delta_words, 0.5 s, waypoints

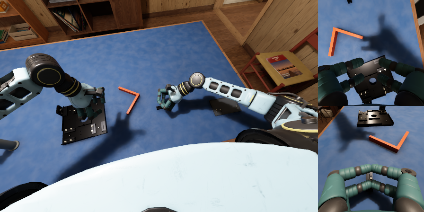R -3 561 289, -78 60 -19, -23 0 97, 0, tips 19 -5 108, 19 6 109, -19 5 108, -19 -5 108. L -242 456 214, 21 98 -2, -10 0 -99, 26, tips 19 21 109, 19 -21 109, -19 -21 109, -19 21 109. Base. Camera 1366, 0 90 44, 100 0 0

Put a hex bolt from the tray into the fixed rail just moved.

R left 18 down 13 near 4 tipnear 1 tipleft 4t500506496i500492494m500494495r500506495 L right 0 open 1t500499500i500500500m500500500r500501500 B500500500
